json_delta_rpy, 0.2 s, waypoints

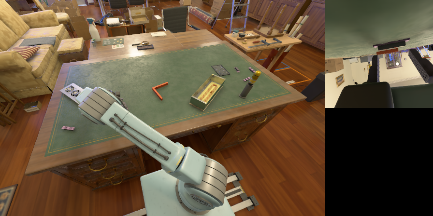R 602 229 794, 14 -77 -62, 98 19 0, 58. Base. Camera 14 161 1412, 62 -20 -76, -30 -95 0

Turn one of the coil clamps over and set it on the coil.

{"arm": {"position": {"x": -0.2, "y": -4.1, "z": 5.9}, "rotation": {"roll": 14.0, "pitch": 2.9, "yaw": 0.4}}, "base": {"forward": -0.1, "left": -0.6, "turn_left": 0.0}}
